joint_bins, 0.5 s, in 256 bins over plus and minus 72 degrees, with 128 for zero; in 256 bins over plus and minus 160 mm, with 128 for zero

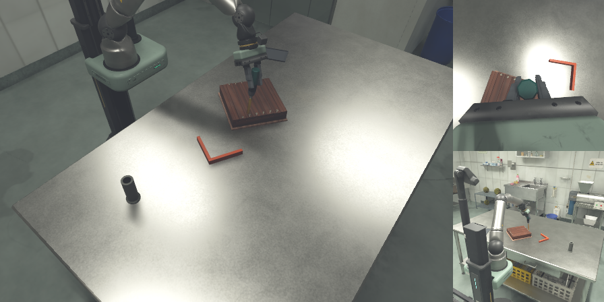R joints -32 37 -26 80 -5 42 29, 711 100 205, 46 -22 -86, -24 -96 12, 29. Torso joints 430. Base. Camera 1251 -703 933, -42 51 -75, 76 64 0

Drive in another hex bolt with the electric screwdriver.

136 125 134 131 136 124 122 0 128 128 128 128
